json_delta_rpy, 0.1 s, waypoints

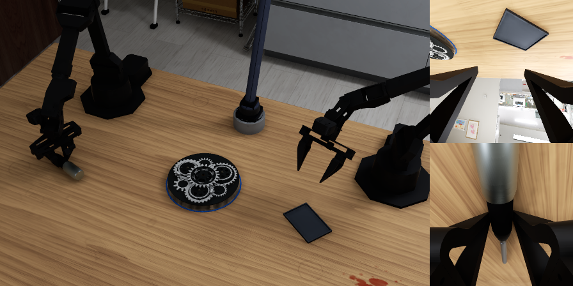R 393 -442 18, -5 -12 -99, 94 -34 -1, 29. L 251 272 127, 70 -20 -68, 24 97 -4, 66. Camera 1323 502 1231, -66 -31 -68, -41 91 -1

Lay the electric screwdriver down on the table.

{"right": {"position": {"x": -0.1, "y": 0.1, "z": 1.0}, "rotation": {"roll": -0.1, "pitch": -0.1, "yaw": -0.2}, "grip": 0.38}, "left": {"position": {"x": 0.3, "y": -0.6, "z": 0.3}, "rotation": {"roll": -0.1, "pitch": 0.0, "yaw": 0.0}, "grip": 0.99}}
